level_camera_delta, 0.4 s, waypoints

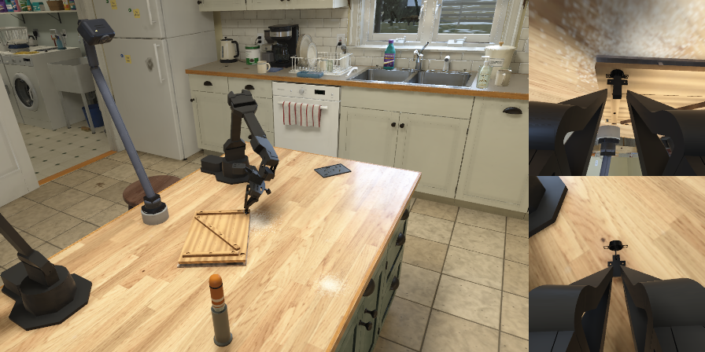R -725 737 566, 52 80 29, 44 3 -90, 8. L -104 722 1244, -50 87 -1, -2 -2 -100, 22. Camera 784, -2 44 90, 100 5 0

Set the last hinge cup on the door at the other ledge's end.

R574486536492466519496 L504483499502497499500
